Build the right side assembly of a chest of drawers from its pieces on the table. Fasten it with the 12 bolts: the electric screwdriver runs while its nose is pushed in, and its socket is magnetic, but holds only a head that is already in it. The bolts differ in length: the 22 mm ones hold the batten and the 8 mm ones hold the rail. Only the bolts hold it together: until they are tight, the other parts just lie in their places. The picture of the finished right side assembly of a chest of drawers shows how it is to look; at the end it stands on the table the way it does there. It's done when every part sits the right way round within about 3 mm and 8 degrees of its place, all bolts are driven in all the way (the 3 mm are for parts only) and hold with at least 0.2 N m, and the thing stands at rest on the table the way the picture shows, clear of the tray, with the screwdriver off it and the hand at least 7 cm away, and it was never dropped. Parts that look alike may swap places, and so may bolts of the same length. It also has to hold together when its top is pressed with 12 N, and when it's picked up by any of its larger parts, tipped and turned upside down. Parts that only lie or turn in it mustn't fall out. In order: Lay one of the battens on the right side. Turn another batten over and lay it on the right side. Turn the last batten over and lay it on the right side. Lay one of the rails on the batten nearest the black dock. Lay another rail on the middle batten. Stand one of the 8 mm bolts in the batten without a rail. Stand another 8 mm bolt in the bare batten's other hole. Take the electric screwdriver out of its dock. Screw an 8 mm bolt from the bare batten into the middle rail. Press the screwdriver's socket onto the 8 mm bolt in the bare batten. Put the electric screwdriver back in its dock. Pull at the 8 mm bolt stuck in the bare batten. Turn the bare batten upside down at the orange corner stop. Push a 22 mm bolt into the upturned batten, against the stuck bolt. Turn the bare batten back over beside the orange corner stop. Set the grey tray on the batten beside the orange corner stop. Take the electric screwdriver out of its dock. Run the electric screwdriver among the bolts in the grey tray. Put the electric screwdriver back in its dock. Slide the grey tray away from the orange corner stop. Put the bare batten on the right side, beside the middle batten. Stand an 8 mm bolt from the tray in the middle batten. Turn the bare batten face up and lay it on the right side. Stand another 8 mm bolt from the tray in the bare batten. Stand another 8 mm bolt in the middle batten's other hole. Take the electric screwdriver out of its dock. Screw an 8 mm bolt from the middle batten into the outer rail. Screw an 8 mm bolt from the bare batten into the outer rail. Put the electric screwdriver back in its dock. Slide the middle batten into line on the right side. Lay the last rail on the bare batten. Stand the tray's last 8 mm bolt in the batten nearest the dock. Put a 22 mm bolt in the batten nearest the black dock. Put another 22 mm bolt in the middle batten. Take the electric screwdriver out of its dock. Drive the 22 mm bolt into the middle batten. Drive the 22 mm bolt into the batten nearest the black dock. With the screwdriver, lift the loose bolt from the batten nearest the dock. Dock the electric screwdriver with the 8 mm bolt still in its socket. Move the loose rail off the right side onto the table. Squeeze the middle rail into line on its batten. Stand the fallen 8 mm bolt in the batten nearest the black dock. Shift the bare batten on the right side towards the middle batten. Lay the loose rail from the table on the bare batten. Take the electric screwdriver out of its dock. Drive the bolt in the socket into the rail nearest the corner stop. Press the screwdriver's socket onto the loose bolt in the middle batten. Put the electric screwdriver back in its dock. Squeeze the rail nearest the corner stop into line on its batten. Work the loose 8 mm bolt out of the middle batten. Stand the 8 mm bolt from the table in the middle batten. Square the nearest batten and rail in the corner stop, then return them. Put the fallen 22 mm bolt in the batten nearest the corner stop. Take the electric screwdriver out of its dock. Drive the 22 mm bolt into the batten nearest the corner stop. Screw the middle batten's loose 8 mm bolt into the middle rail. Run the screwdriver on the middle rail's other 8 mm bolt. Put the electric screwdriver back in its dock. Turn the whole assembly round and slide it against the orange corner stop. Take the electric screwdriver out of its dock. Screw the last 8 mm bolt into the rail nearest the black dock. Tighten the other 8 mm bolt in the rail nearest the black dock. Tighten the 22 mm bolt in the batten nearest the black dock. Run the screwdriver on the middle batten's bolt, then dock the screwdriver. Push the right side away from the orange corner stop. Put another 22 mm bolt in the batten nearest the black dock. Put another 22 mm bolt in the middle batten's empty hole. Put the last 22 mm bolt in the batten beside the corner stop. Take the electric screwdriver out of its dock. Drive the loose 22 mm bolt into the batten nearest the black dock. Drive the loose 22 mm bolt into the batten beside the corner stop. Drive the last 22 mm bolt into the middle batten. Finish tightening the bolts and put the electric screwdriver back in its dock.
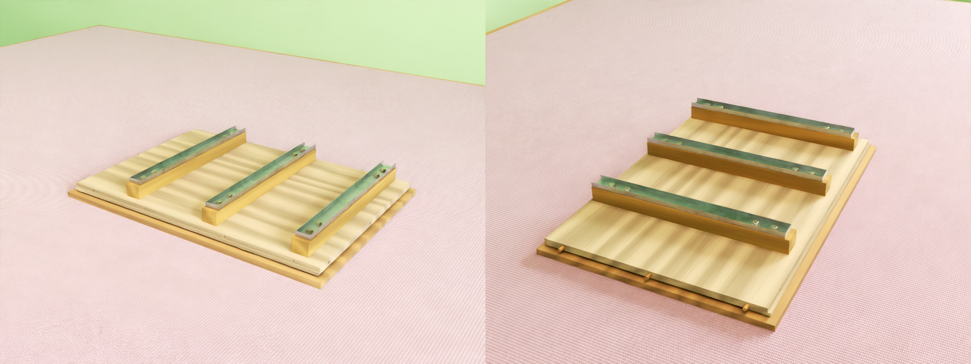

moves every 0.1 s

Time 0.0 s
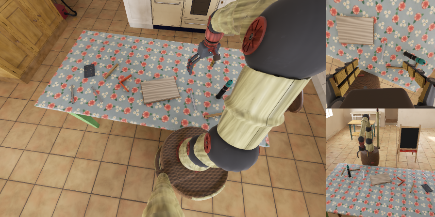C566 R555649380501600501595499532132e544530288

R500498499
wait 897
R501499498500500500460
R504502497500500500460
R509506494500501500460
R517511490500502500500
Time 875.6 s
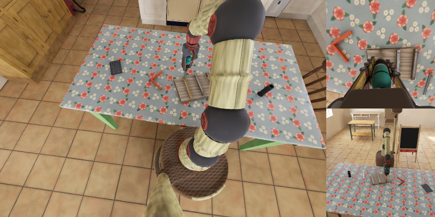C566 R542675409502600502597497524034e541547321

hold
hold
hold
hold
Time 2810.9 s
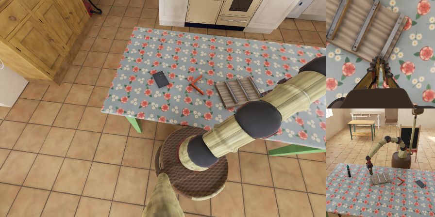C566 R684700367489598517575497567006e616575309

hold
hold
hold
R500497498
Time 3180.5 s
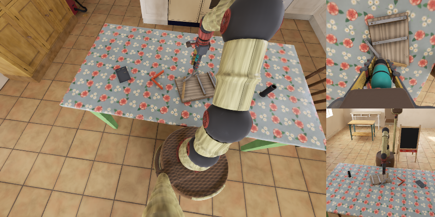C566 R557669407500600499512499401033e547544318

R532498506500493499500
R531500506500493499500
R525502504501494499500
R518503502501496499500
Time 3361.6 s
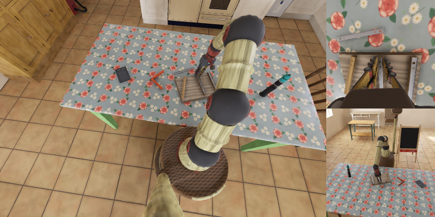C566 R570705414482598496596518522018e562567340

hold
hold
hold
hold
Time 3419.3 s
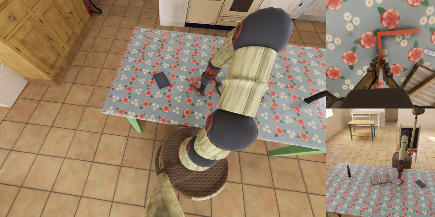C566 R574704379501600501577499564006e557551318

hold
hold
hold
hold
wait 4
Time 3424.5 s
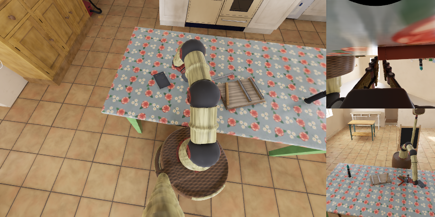C567 R573707379565528430573499568012e533604363

hold
hold
hold
hold
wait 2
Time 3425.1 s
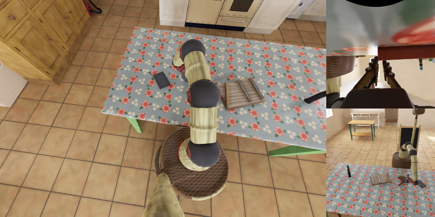C567 R573707379565528430573499568012e533604363

hold
hold
hold
hold
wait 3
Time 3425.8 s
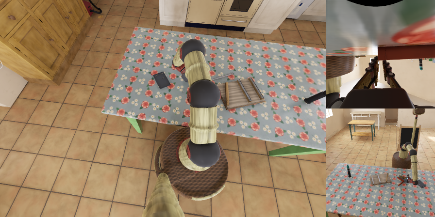C567 R573707379565528430573499568012e533604363

hold
hold
hold
hold
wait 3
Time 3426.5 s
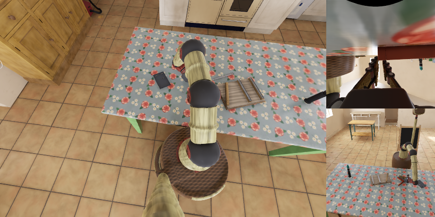C567 R573707379565528430573499568012e533604363

hold
hold
hold
hold
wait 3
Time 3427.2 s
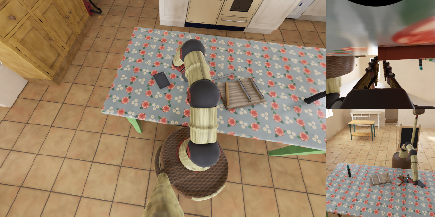C567 R573707379565528430573499568012e533604363

hold
R500499499
hold
R501500499
R500502499
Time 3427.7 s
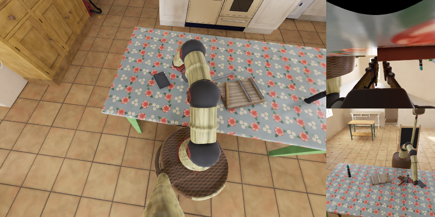C567 R573707380565528430573499568012e533604363

R500502499
R500501499
hold
R500499498
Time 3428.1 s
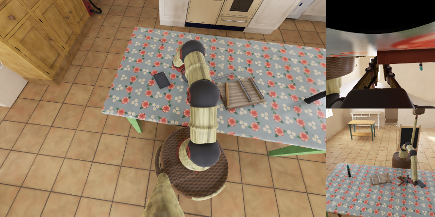C567 R573708380565528430573499568012e533605363

hold
hold
hold
hold
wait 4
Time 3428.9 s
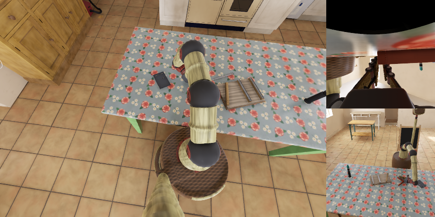C567 R573708379566528430573499568012e533605363

hold
hold
hold
hold
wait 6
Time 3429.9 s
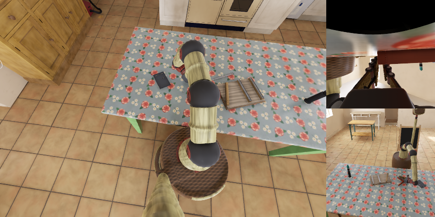C567 R573708379566528430573499568012e533605363

hold
hold
hold
hold
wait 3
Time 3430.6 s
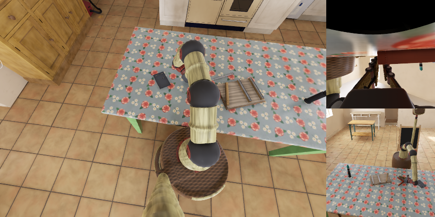C567 R573708379566528430573499568012e533605363

hold
hold
hold
R500499499500500500494
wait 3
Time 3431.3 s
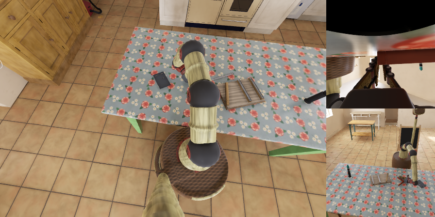C567 R573708380566528430573499568007e533606364

hold
hold
hold
hold
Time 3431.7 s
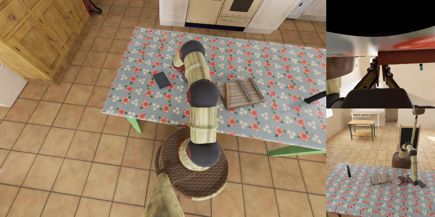C566 R573708379565528430573499568005e533606364

hold
hold
hold
hold
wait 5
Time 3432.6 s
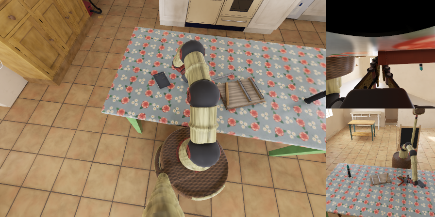C566 R573708379565528430573499568005e533606364

hold
hold
hold
hold
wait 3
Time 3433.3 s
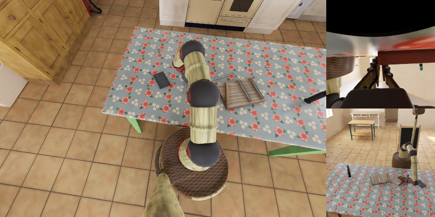C566 R573708379565528430573499568005e533606364

hold
hold
hold
hold
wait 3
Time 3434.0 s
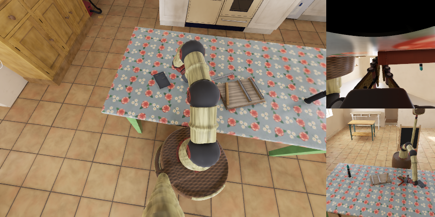C566 R573708379565528430573499568005e533606364

hold
hold
hold
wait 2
R500497499
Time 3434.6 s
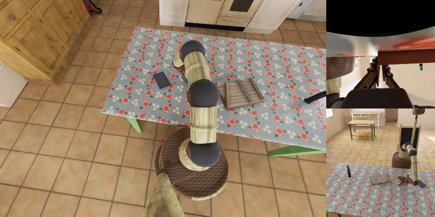C566 R573708379565528430573499568005e533606364

R500495499
R500490500
R500484500
R500478500
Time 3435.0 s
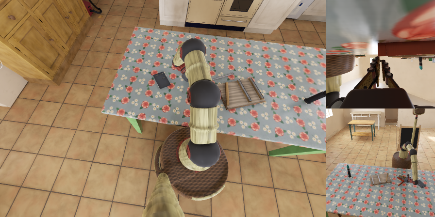C567 R573704379566528430573499568005e533603363

R501475499
R505474500501501501500
R512476502503502503500
R522480506506503505500
